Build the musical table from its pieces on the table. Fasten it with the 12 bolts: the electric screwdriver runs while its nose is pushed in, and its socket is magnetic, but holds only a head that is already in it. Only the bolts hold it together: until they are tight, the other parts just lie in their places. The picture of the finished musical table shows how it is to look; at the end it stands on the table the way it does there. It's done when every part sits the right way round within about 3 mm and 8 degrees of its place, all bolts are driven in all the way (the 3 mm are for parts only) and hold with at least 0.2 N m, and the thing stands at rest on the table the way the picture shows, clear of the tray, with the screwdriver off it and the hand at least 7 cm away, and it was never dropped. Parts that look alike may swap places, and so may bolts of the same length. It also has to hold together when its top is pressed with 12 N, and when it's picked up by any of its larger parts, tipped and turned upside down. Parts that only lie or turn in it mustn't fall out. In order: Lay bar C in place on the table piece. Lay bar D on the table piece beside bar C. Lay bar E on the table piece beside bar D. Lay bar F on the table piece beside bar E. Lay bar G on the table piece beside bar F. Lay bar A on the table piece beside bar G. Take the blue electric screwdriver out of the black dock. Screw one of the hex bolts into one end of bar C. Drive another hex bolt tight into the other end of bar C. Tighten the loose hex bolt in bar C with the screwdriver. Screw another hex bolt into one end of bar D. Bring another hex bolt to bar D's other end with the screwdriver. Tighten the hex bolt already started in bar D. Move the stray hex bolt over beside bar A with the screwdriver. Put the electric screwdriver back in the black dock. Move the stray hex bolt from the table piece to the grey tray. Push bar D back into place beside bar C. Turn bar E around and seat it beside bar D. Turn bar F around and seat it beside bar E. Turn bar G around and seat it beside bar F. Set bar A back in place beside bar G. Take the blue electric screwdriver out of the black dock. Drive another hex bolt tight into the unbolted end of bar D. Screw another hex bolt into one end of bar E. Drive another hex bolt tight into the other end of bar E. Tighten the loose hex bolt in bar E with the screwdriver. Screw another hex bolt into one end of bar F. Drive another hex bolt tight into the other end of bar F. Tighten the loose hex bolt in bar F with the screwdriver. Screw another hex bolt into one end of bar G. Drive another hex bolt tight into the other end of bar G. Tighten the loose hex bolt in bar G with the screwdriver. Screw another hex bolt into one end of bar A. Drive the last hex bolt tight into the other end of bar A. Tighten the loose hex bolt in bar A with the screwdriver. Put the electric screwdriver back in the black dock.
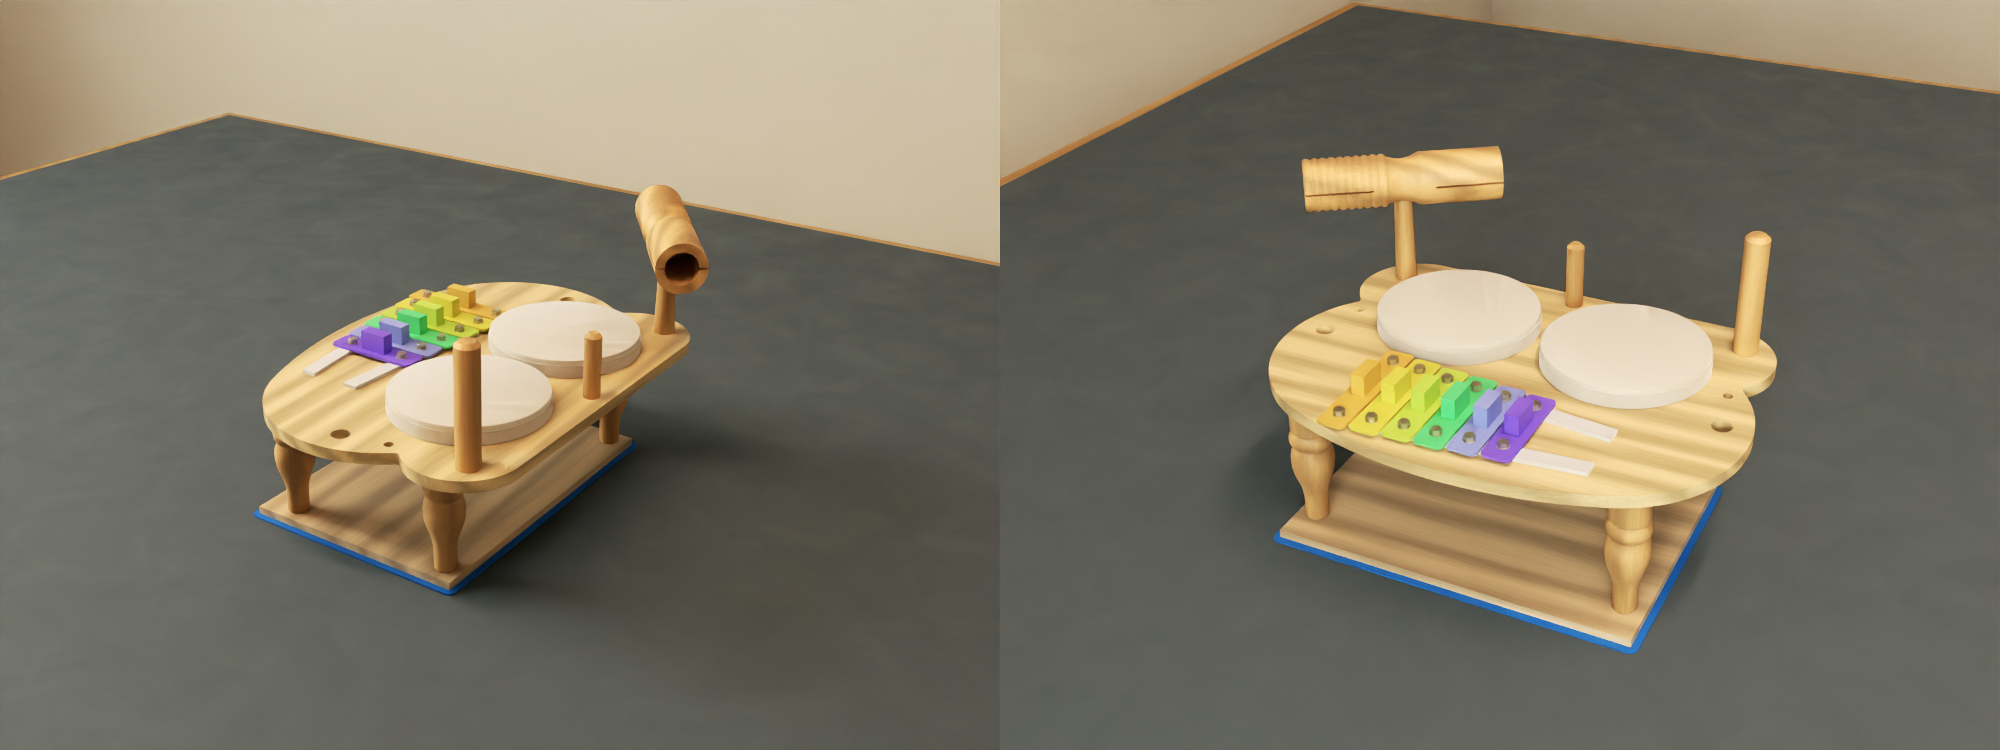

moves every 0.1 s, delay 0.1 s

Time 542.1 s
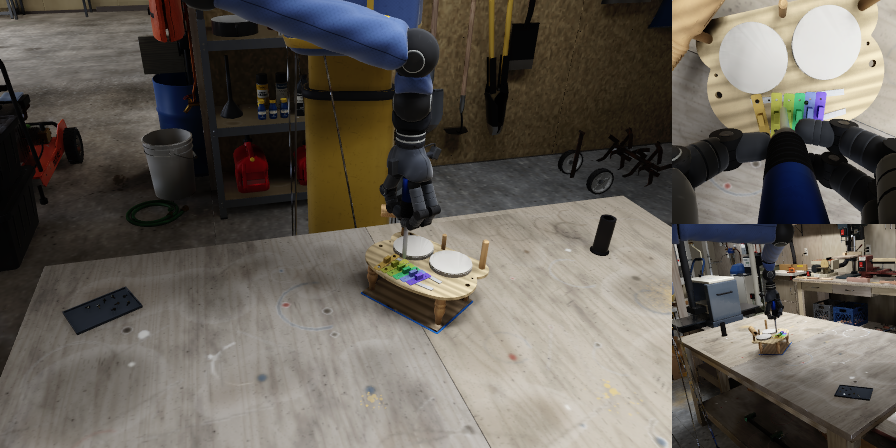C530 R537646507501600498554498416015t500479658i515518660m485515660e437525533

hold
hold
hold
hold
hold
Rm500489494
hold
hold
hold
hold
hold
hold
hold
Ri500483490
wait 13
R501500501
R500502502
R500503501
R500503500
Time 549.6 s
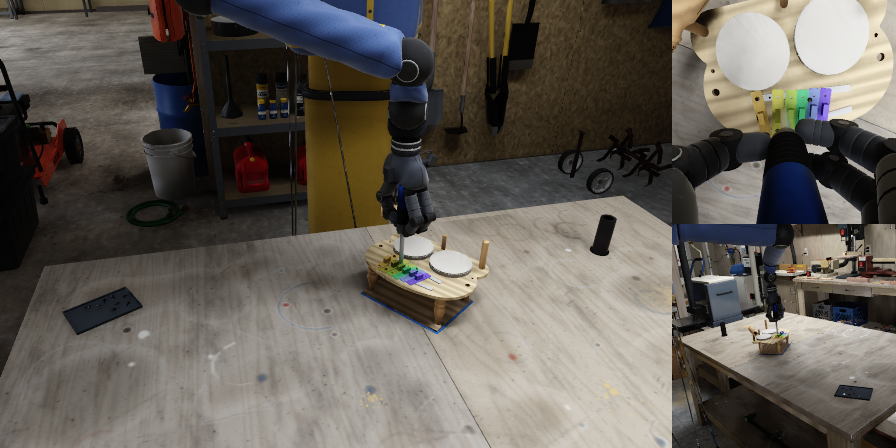C530 R535650507501600498553497415015t500479658i515518660m485515660e435528533

hold
hold
hold
hold
hold
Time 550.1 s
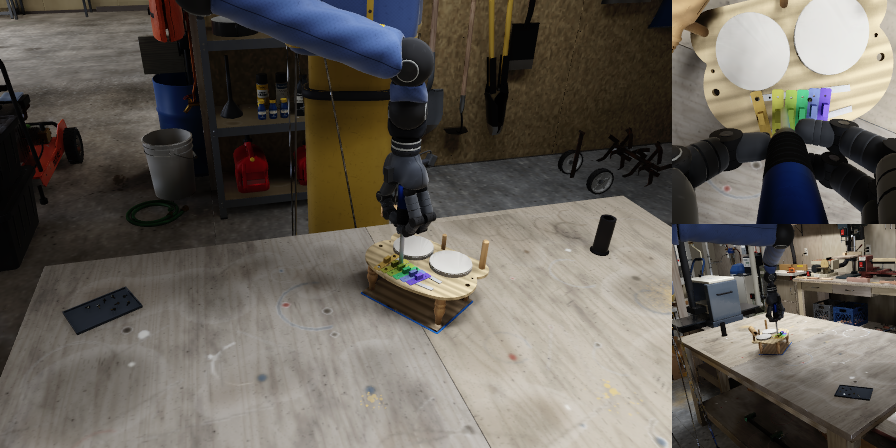C530 R535650507501600498553497415015t500479658i515518660m485515660e435528533

R501498502
R503498503
R505497504
R506495504
R508494502
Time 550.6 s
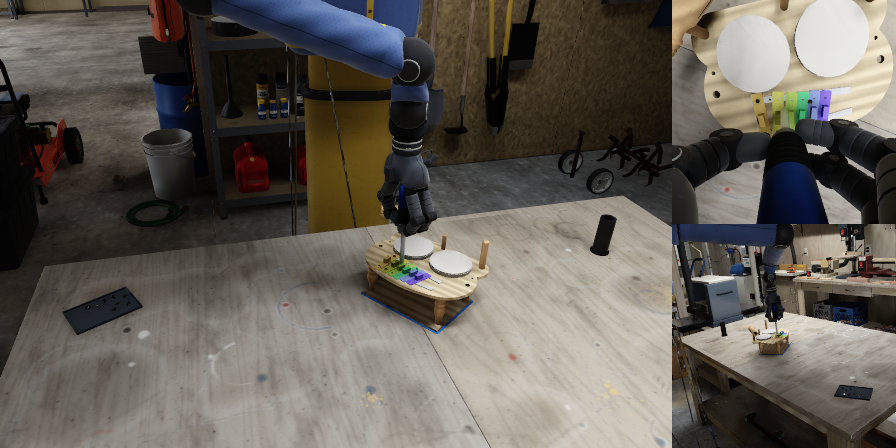C530 R535650508501600498553497415015t500479658i515518660m485515660e436528533

R512495495
R513496489
R510499488
R505501491
R503500495
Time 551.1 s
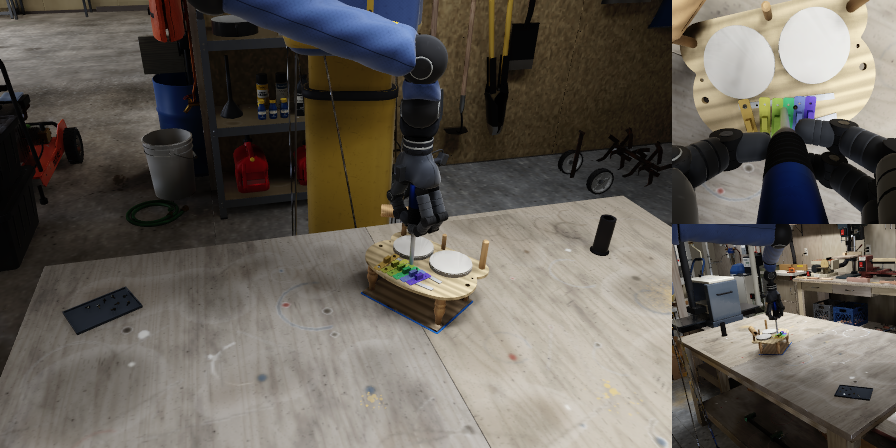C530 R541649504501600498553498415015t500479658i515518660m485515660e441528533

R503499498
R504498499
R506498499
R507498500
R506499500
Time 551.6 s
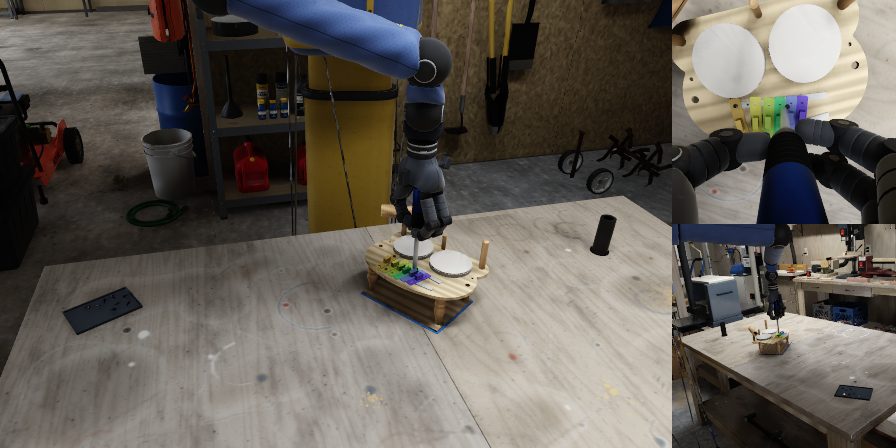C530 R542649502501600498553498415015t500479658i515518660m485515660e444528533

R505498500499500500500
R504497500
R504497500
R503495500
R501492502
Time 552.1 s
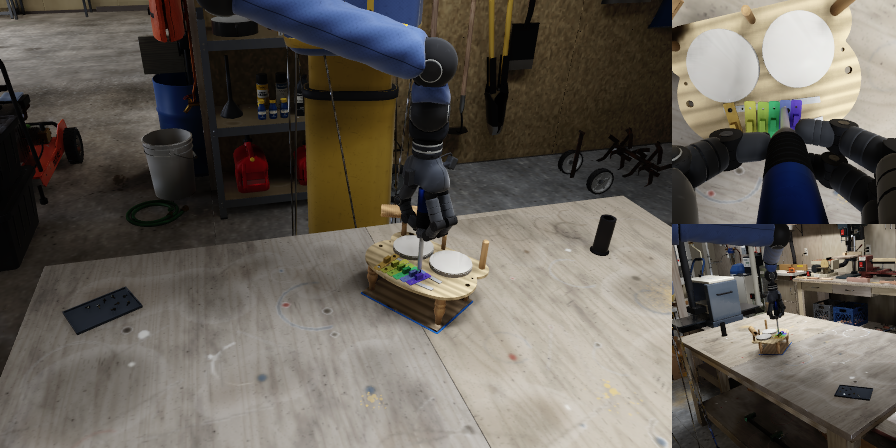C530 R545649501501600497553497416015t500479658i515518660m485515660e446528533

R496490502
R489489500
R487490498e490492499
R492493499
hold
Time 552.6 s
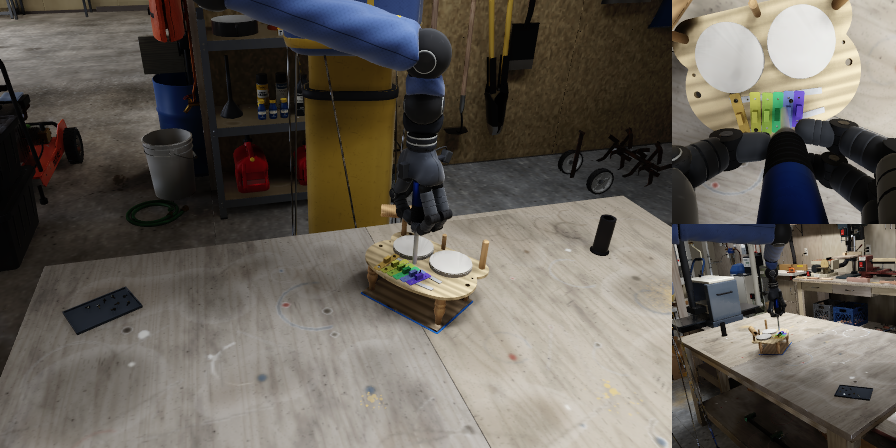C530 R541645501501600497553497416015t500479658i515518660m485515660e442525532

hold
hold
hold
hold
Rm500489495
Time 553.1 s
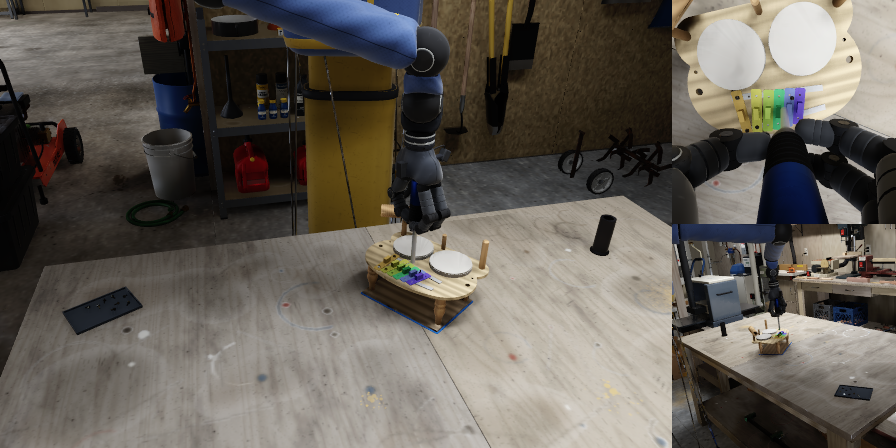C530 R540645500501600497553497416015t500479658i515518660m485515660e441524532

hold
hold
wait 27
R504499501
R508500500
R511502499
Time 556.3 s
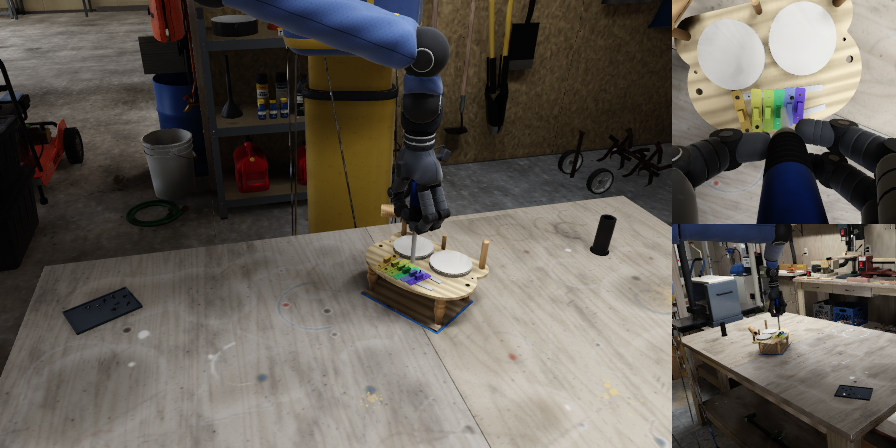C530 R540645500501600497553497416015t500479658i515518660m485515660e442525532

R512503499500500501500
R509504500
R505504500
R502503501
R501500501
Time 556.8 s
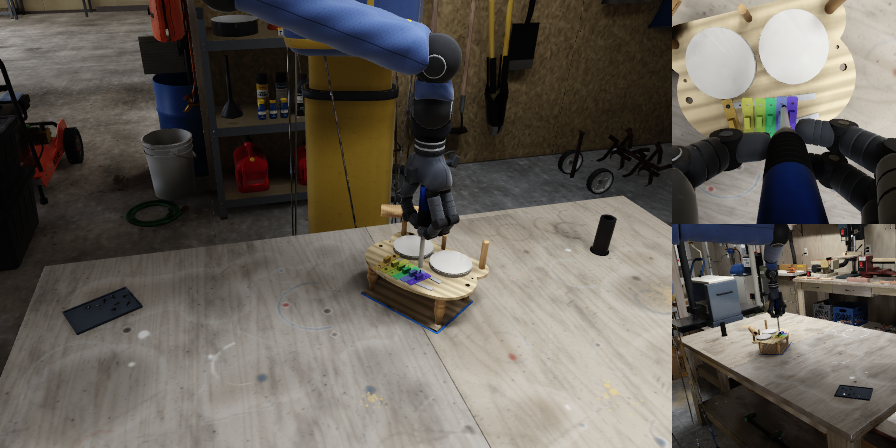C530 R545648499500600498553498415015t500479658i515518660m485515660e447527532

hold
hold
hold
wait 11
R500499501
R500500501
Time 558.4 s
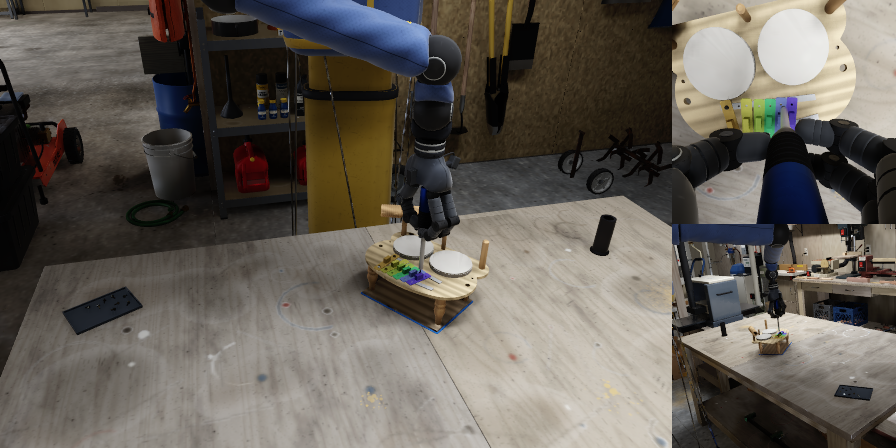C530 R545648499501600497553498415015t500479658i515518660m485515660e447527532

R500500501
R501500501
R501500501
R501500501
R501500501
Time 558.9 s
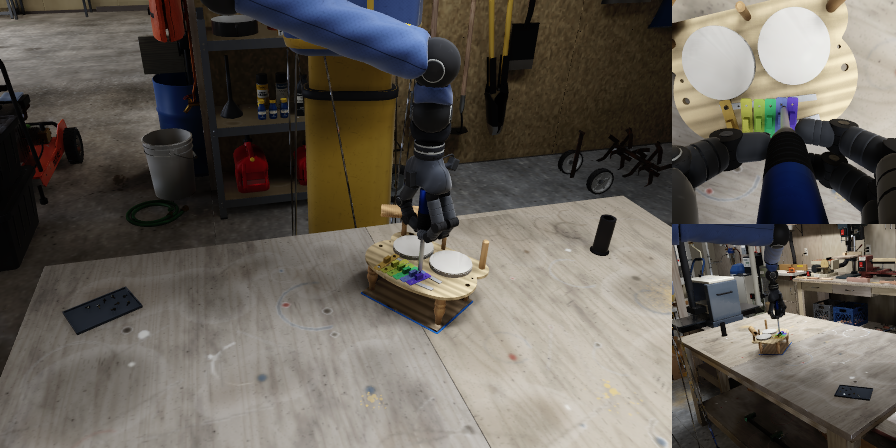C530 R545649499501600498553498416015t500479658i515518660m485515660e447528532

hold
R501500501
hold
R501498501
hold
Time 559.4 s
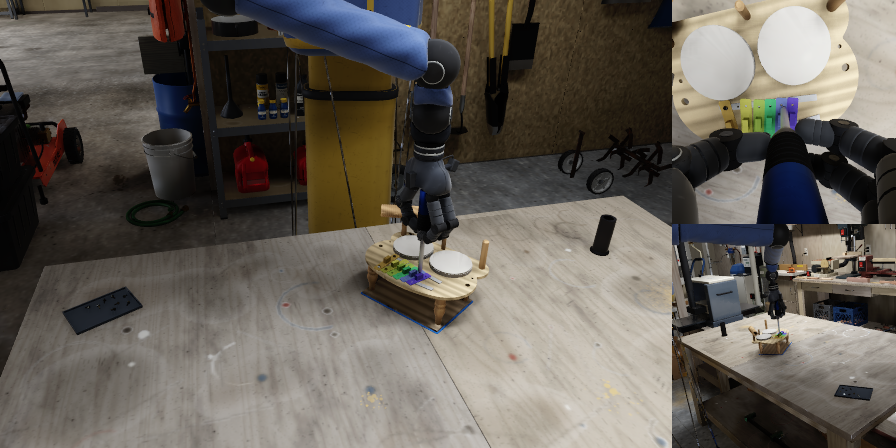C530 R545650499501600497553498416015t500479658i515518660m485515660e447528532

hold
hold
hold
hold
hold
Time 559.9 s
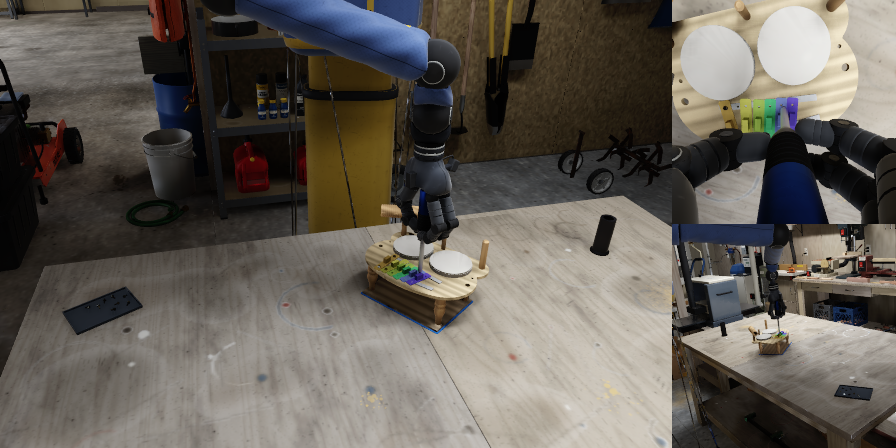C530 R545650499501600497553498415015t500479658i515518660m485515660e447528532

hold
hold
hold
hold
hold
hold
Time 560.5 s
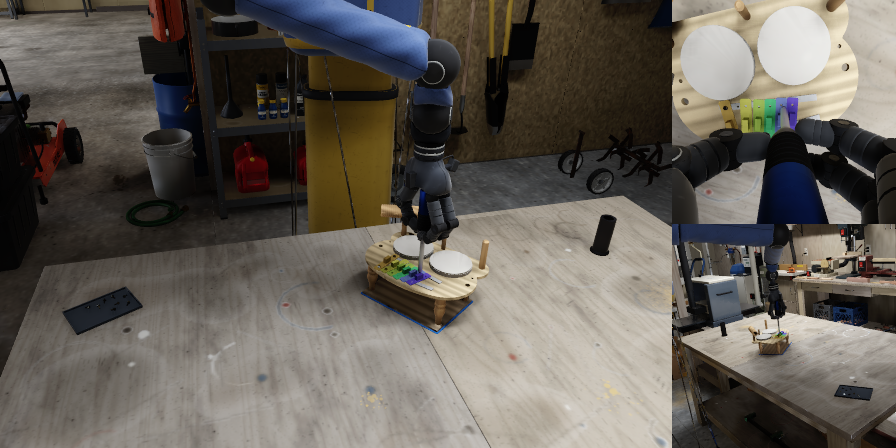C530 R545650499501600497553498415015t500479658i515518660m485515660e447528532

hold
hold
hold
hold
hold
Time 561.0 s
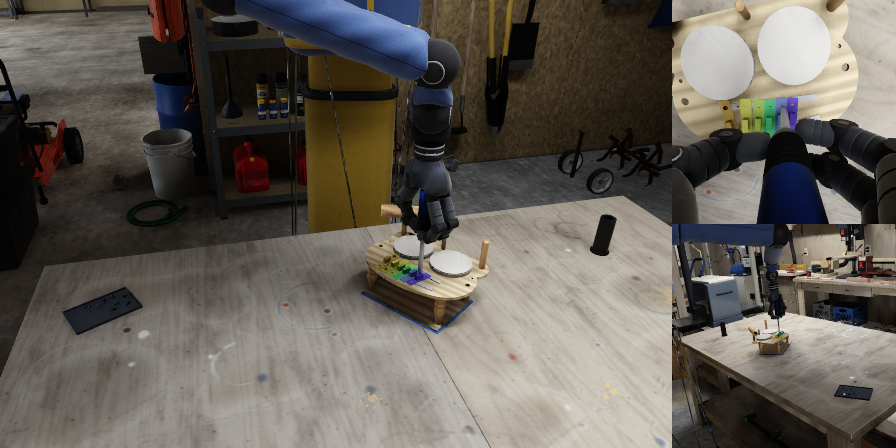C530 R545650499501600497553498415015t500479658i515518660m485515660e447528532

hold
hold
hold
hold
hold
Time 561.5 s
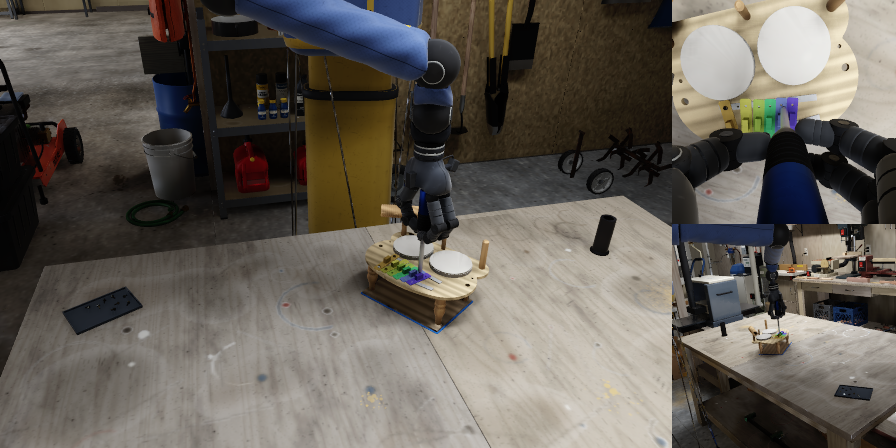C530 R545650499501600497553498415015t500479658i515518660m485515660e447528532

hold
hold
hold
hold
hold
hold
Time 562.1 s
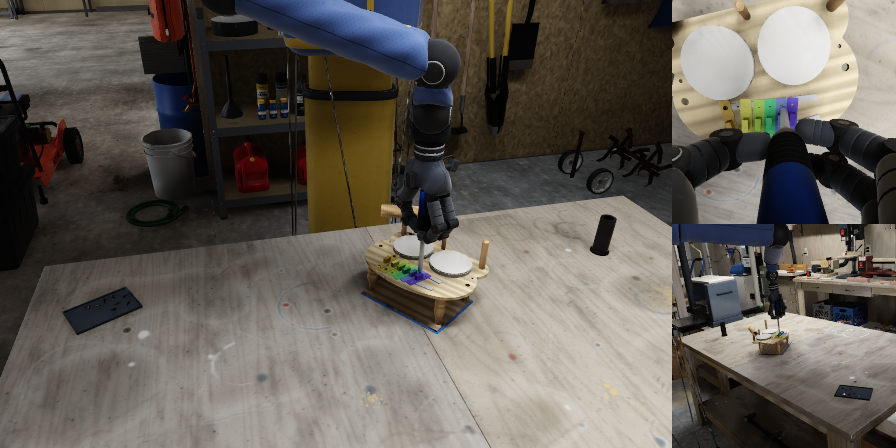C530 R545650499501600497553498415015t500479658i515518660m485515660e447528532

hold
hold
hold
hold
hold
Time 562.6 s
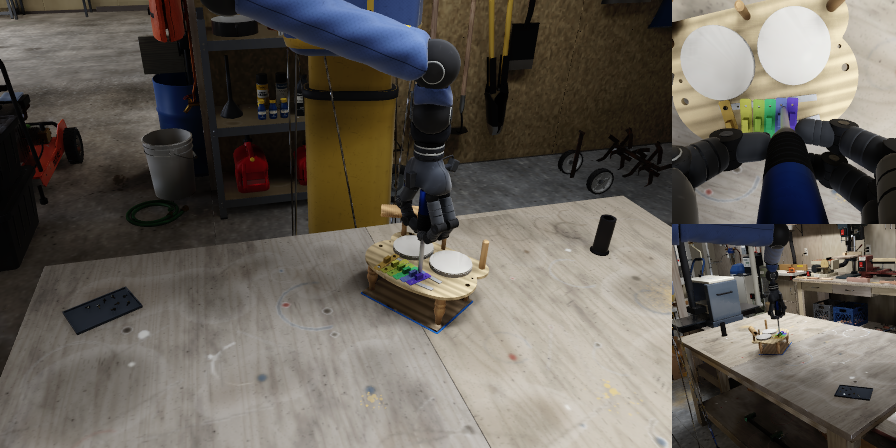C530 R545650499501600497553498415015t500479658i515518660m485515660e447528532

hold
hold
hold
hold
hold
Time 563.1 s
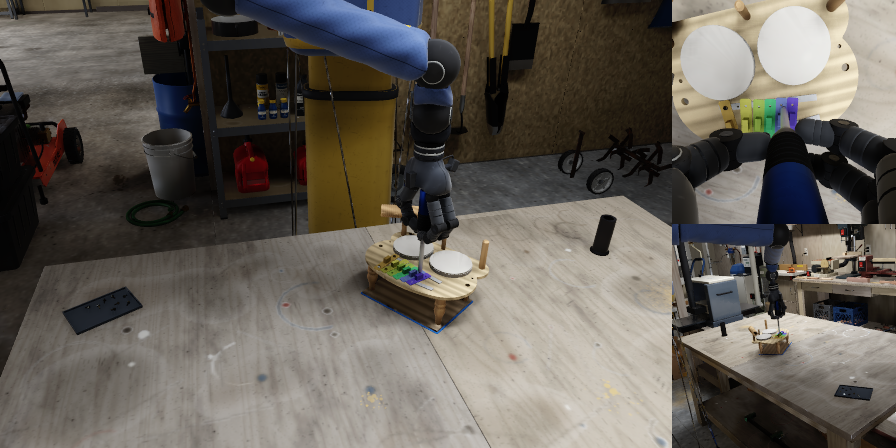C530 R545650499501600497553498415015t500479658i515518660m485515660e447528532

hold
R502497501
R504497501
R506498500
R507498499
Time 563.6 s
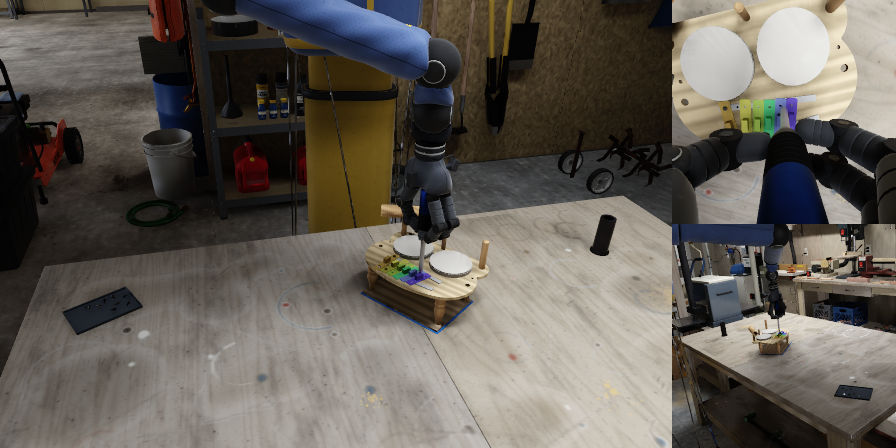C530 R545649499501600497553498416015t500479658i515518660m485515660e448528532

R507498499
R506498499
R506498499
R506498498
R506499499
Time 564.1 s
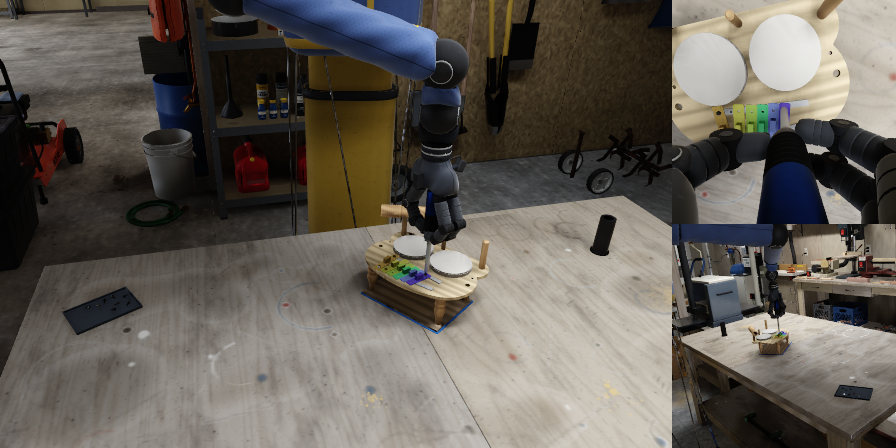C530 R549649498501600498553498415015t500479658i515518660m485515660e452528532

R505499499
R504498499
R503498498
R503498499
R503499500
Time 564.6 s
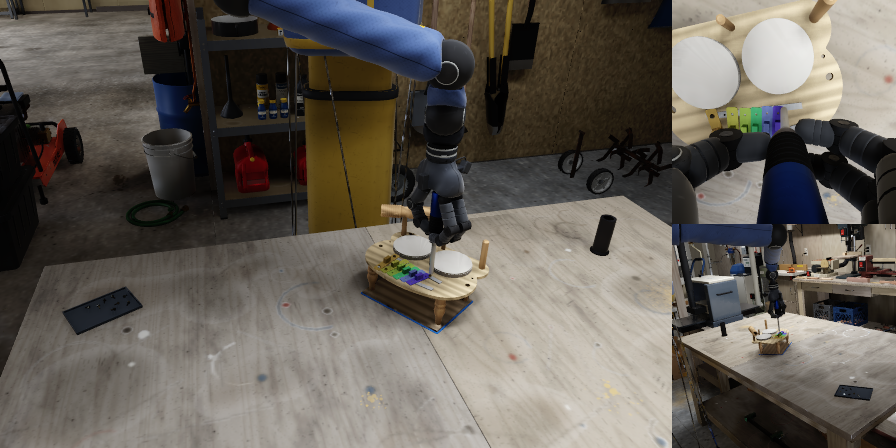C530 R551650497500600498553498415015t500479658i515518660m485515660e454528532

R503499500
R503499499
R505498498
R506498498
R506498497m500488494
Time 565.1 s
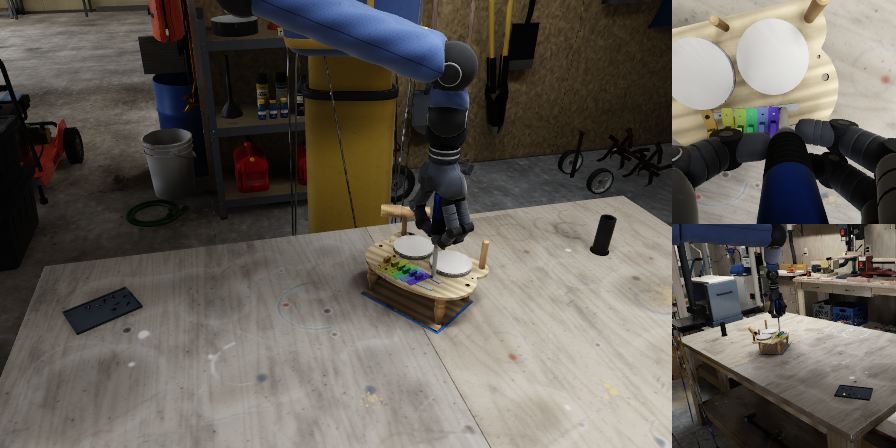C530 R552650495501600498553498416015t500479658i515518660m485515660e456529533

R505498496
R505497495
R505497496
R505498497
R504499498
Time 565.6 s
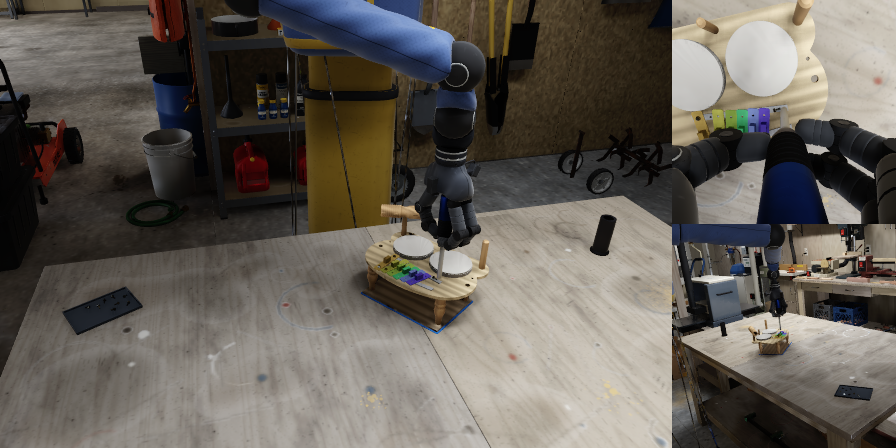C530 R554650493500600498553498415015t500479658i515518660m485515660e459529533

R503499498
R503498499
R502499500
R502500500
R502500499
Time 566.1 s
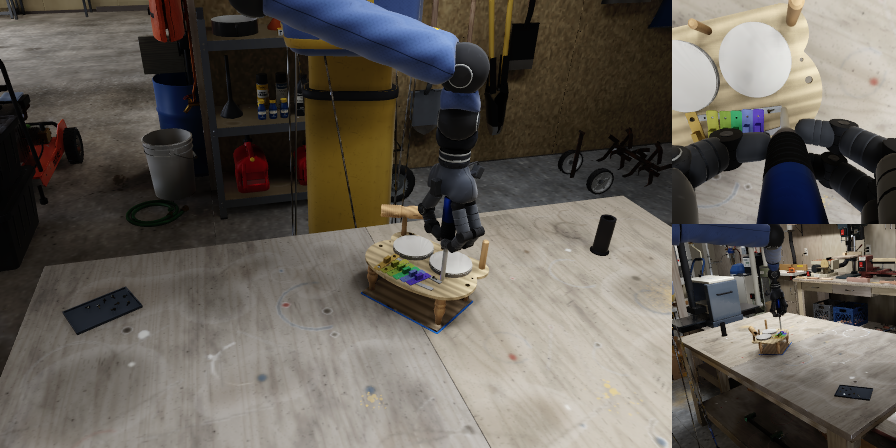C530 R556650491501600498553498416015t500479658i515518660m485515660e461529533

R502499499
R503498498
R503498497
R503498496
R503498496
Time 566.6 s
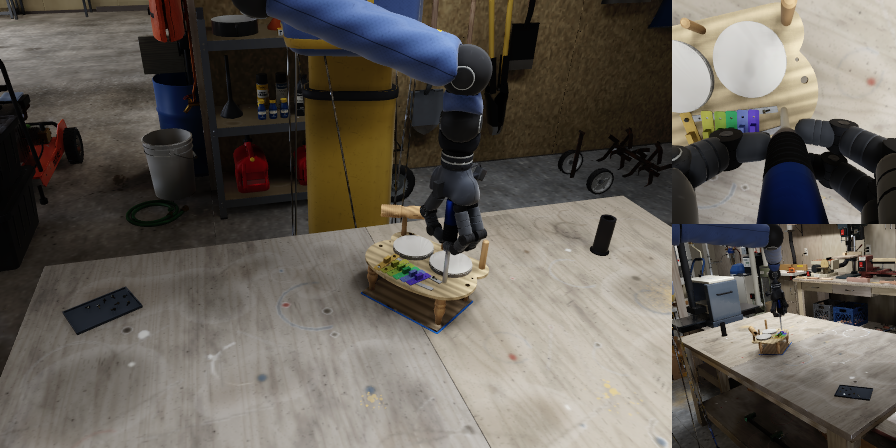C530 R557650490501600498553498415015t500479658i515518660m485515660e463529533

R503498496
R503498497
R502498499
hold
hold
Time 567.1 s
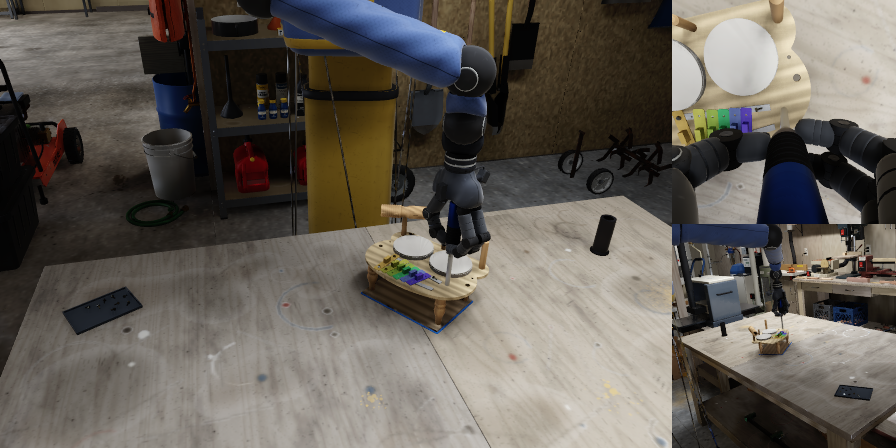C530 R558650487500600498553498415015t500479658i515518660m485515660e465529533

R500497502
R500495502
R500492501
R500490500
R499489499e503493499
R495489497
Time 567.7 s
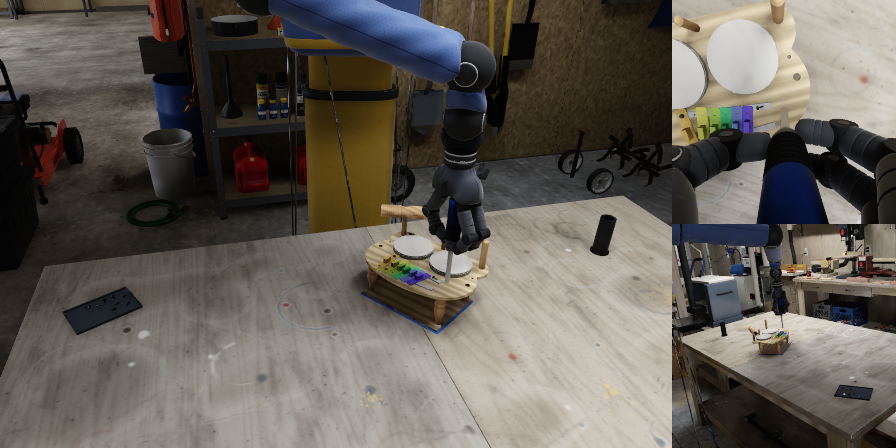C530 R557648487501600497553497416015t500479658i515518660m485515660e464528533

R492488495
R494493497501500500500
hold
R501498501
hold
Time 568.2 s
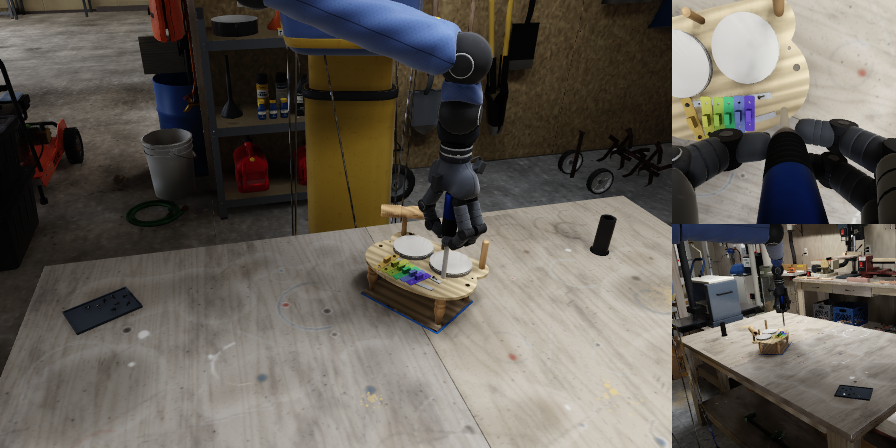C530 R555645486501600498553498416015t500479658i515518660m485515660e462525532

R501498501
hold
hold
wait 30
R498499505
R495500510
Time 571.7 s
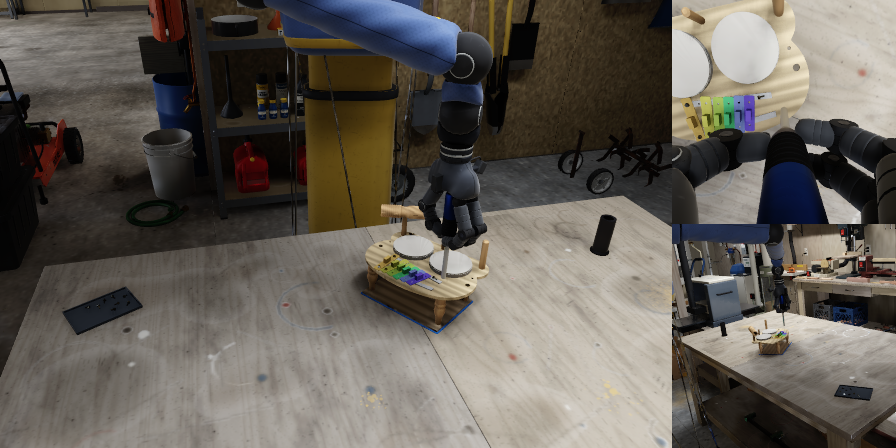C530 R555645485501600498553498415015t500479658i515518660m485515660e462525532

R492500515
R491499518
R492498516500499500500
R494499512
R497499507
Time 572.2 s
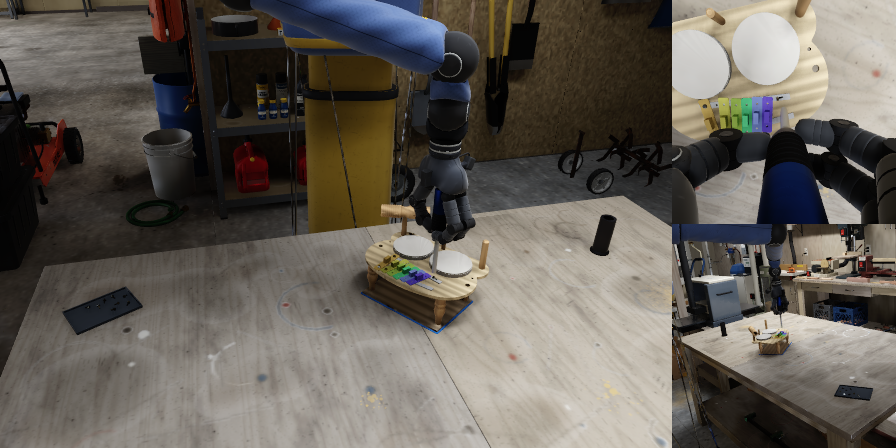C530 R550645493501600498554498416015t500479658i515518660m485515660e453526532

hold
hold
hold
hold
hold
